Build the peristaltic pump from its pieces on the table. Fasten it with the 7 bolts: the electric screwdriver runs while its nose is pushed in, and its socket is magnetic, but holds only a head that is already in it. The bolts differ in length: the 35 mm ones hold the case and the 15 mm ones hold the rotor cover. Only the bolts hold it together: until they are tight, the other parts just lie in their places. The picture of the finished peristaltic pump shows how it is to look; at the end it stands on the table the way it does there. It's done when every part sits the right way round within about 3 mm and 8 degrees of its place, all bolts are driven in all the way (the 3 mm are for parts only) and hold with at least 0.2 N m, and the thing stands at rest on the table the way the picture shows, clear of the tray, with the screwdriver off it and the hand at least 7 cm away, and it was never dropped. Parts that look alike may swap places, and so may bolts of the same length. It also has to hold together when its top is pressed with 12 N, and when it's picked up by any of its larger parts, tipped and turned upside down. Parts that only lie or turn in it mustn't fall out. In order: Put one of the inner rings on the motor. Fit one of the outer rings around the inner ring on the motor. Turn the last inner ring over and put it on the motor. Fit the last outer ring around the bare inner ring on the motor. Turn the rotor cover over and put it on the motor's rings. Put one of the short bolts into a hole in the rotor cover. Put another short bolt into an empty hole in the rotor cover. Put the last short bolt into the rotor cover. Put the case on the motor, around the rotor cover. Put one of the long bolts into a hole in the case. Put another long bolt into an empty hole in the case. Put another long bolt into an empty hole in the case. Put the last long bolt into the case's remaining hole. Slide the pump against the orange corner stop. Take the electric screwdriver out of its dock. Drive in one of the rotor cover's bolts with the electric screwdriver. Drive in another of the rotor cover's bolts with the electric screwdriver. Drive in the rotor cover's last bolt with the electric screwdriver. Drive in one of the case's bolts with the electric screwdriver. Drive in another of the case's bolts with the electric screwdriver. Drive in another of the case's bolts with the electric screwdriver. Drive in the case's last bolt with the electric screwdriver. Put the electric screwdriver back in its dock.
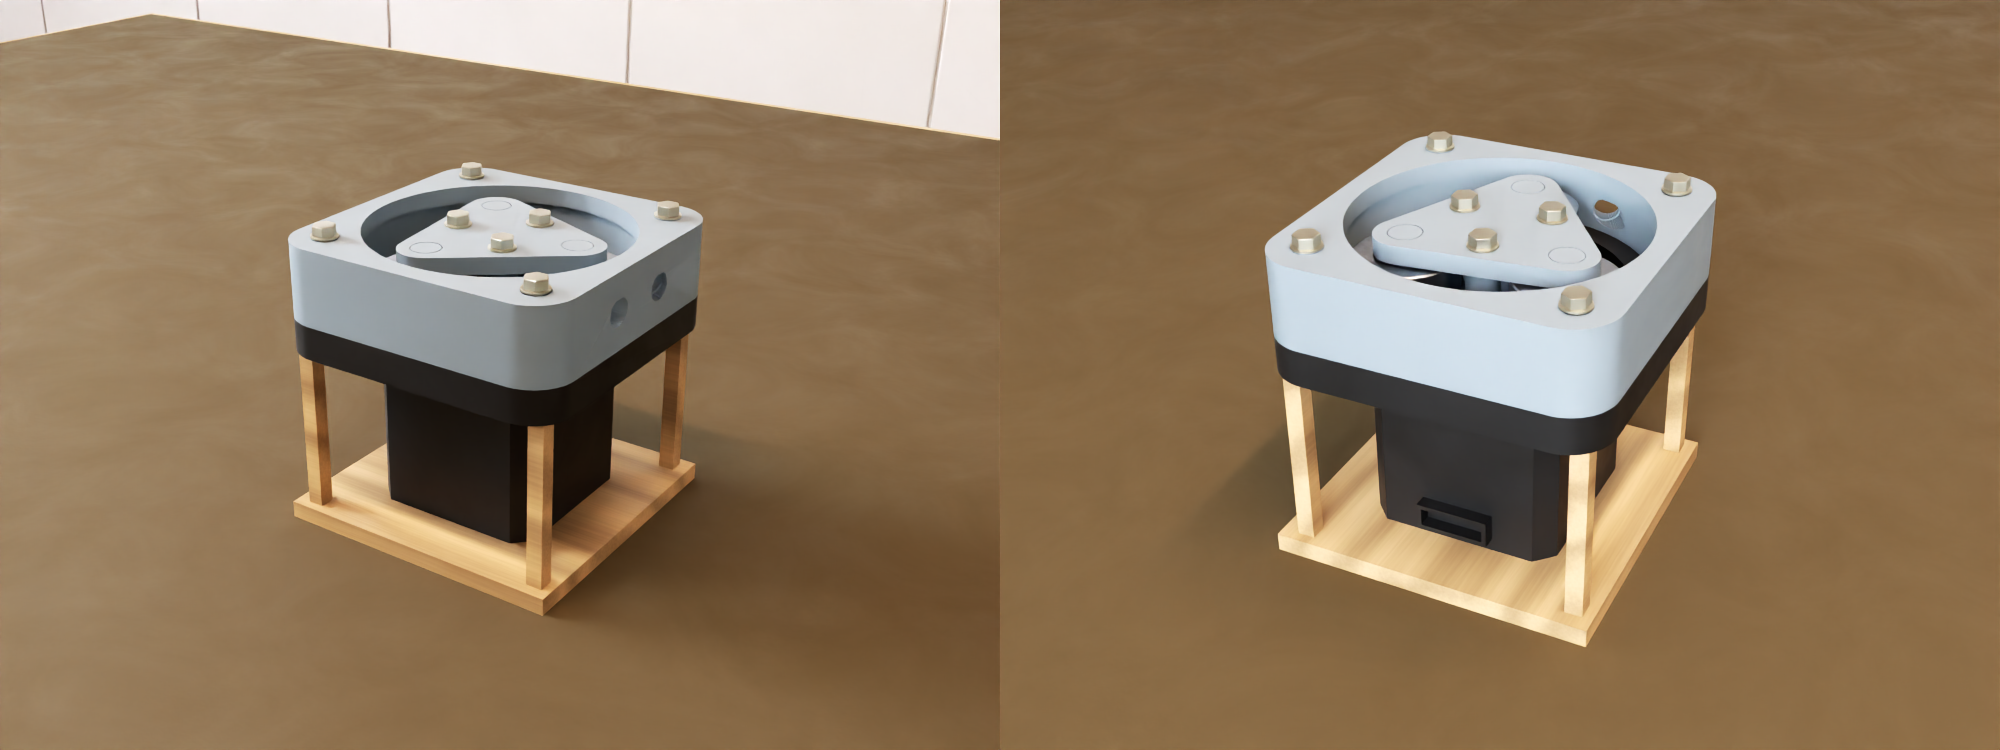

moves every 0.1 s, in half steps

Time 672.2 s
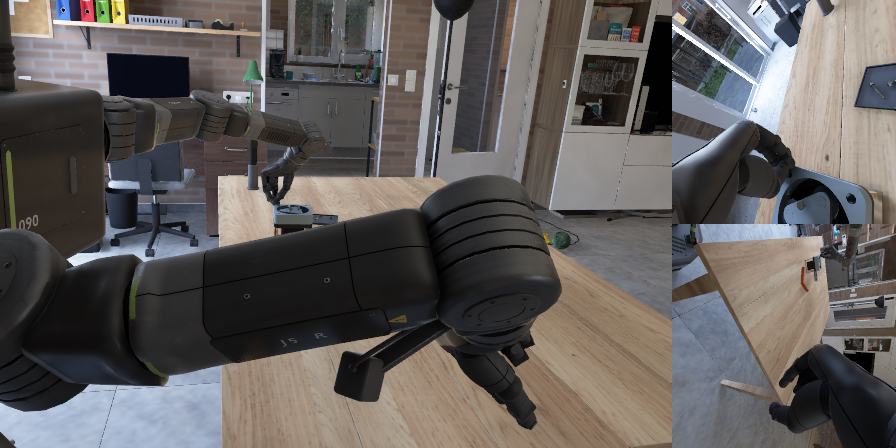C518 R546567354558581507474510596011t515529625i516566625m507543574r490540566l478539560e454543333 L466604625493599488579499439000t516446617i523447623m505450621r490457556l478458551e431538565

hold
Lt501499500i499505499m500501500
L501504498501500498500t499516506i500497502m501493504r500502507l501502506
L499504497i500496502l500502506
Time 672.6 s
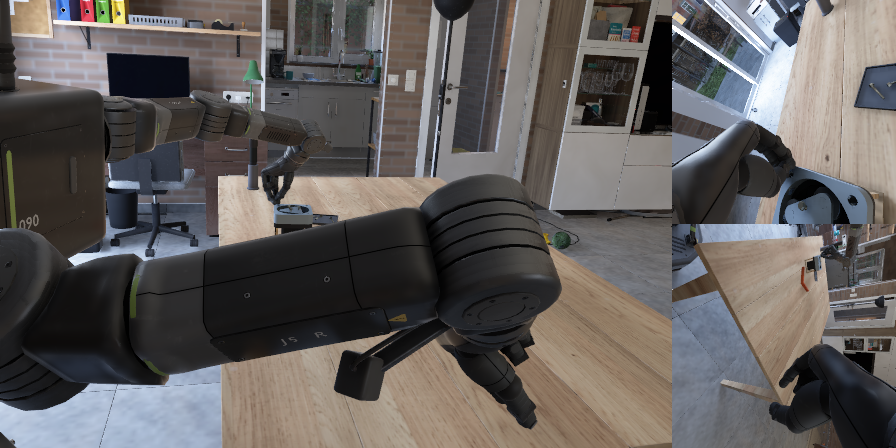C518 R546567354558581507474510596011t515529625i515566625m506543574r490540566l478539560e454543333 L466603625493599488579498439000t516449619i524447624m506449622r490458557l479459552e431538565

hold
Lt500509503r500501505l500501504
Lt500507502m500498501l501501503
hold
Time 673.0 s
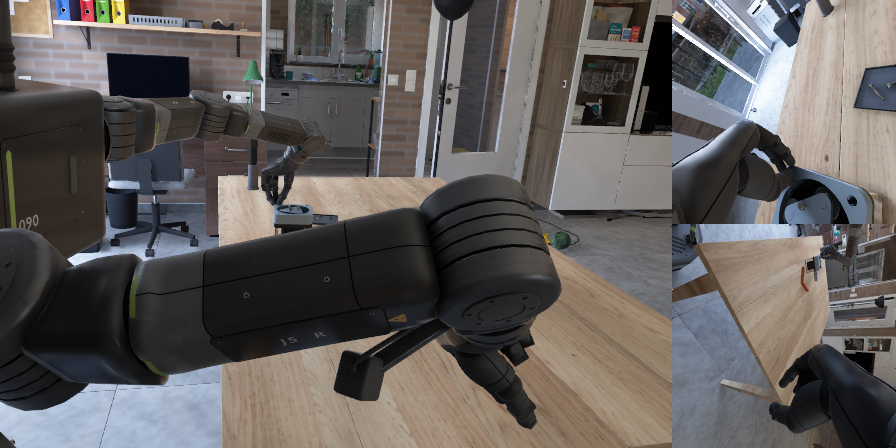C518 R546567354558581507475510596011t515529625i515566625m506543574r490540566l478539560e454543333 L466603625494599488579498439001t515459623i524443625m507443625r490460566l478461559e431538565

Lt499507502
Lt499507502
L498500499t500506502
L497502501t501502501
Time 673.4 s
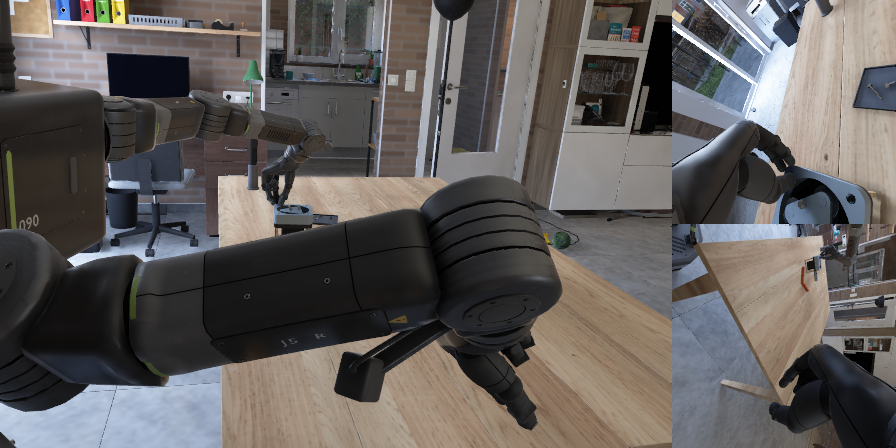C518 R546568354558581507475510596011t515529625i515566625m507543574r490540566l478539560e454543333 L467603625494599488579497439006t514463624i524443625m506442626r490460566l479461559e431538565

Lt501500500m500502499
Lt501498500
hold
hold
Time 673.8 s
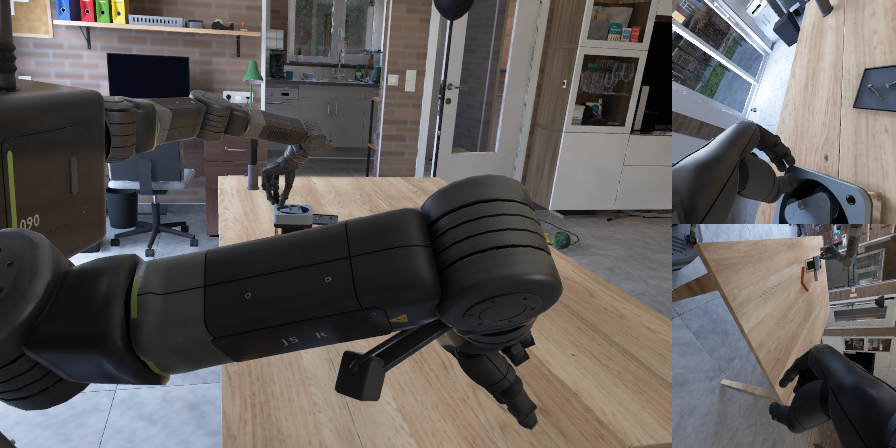C518 R546567354558581507475510596011t515529625i515566625m506543574r490540566l478539560e454543333 L467603625494599488579497439008t515465625i524443625m507442626r490460566l479461559e431538565

Lt500498499
hold
hold
Lt500499500
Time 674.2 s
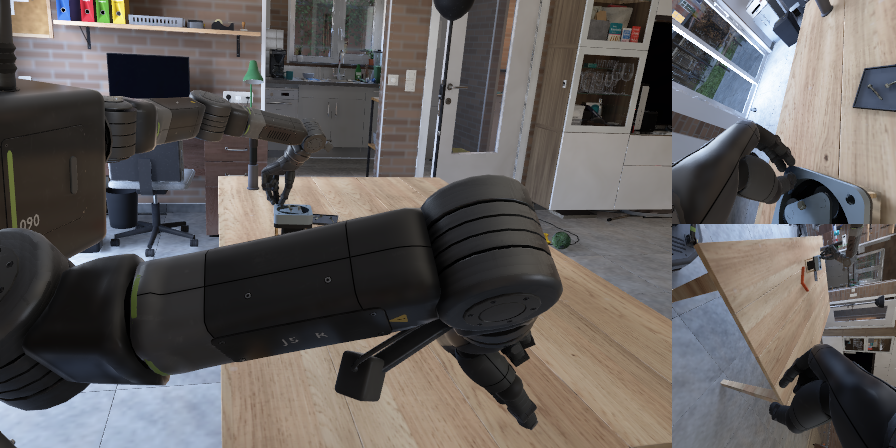C518 R546567354558581507475510596011t515529625i515566625m507543574r490540566l478539560e454543333 L467603625494599488579497439007t515464624i524443625m507442626r490460566l479461559e431538565

hold
hold
hold
hold
